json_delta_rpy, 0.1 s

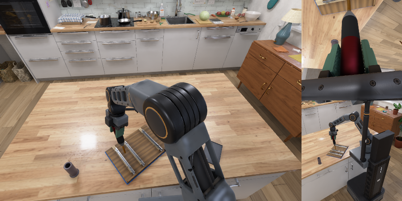R 429 288 271, -21 13 -97, -76 -65 8, 35. Base. Camera 23 161 829, 73 -5 -68, -7 -100 0

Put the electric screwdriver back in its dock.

{"arm": {"position": {"x": -5.6, "y": 21.8, "z": 4.2}, "rotation": {"roll": -0.3, "pitch": 0.0, "yaw": -0.8}, "grip": 0.00}}
